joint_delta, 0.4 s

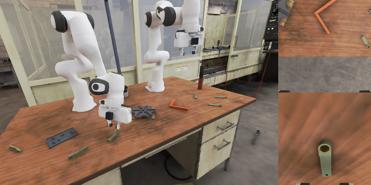R joints 13 20 -1 140 -48 20 -66, 527 -253 60, 16 -23 -96, 83 55 0, 34. L joints 7 -10 5 120 1 70 12, 550 247 399, 0 0 -100, 0 100 0, 80. Camera 1143 -393 473, -84 42 -35, 47 88 -6

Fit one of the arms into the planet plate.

R497544473475454465498500
